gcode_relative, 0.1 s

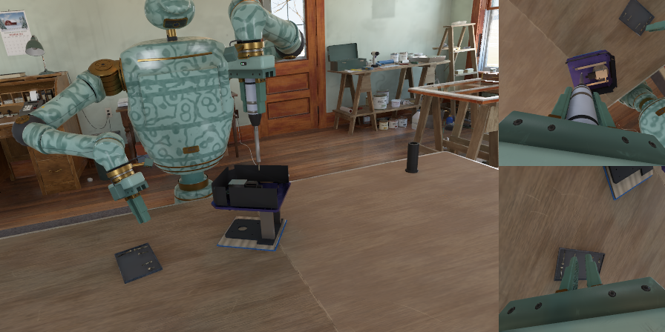R 483 -181 100, 27 26 -93, 70 61 37, 14. L 574 137 378, 0 -1 -100, -85 -53 1, 36. Base. Camera 1404 -89 537, -91 22 -34, 27 96 -9

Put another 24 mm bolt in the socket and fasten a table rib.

T1 G91 G1 X5.2 Y-3.5 Z-9.7 A-2.0 B3.8 C-5.8 S14.1
T2 G91 G1 X3.5 Y3.8 Z-9.7 A0.1 B-0.2 C0.9 S26.4
